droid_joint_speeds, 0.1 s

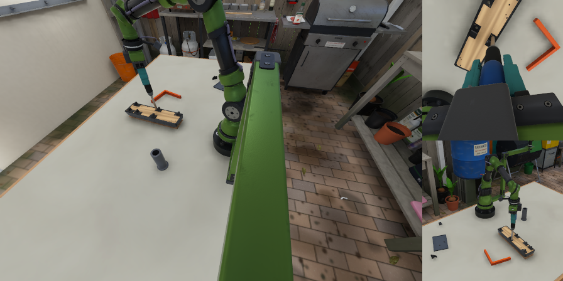R joints 16 18 3 90 -23 83 -74, 422 -95 216, 4 3 -100, 59 -81 0, 35. Camera -3 427 540, 14 -60 -78, -97 -23 0

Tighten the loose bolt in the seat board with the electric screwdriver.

[0.00, 0.01, 0.00, 0.02, 0.01, -0.04, 0.02, 1.00]
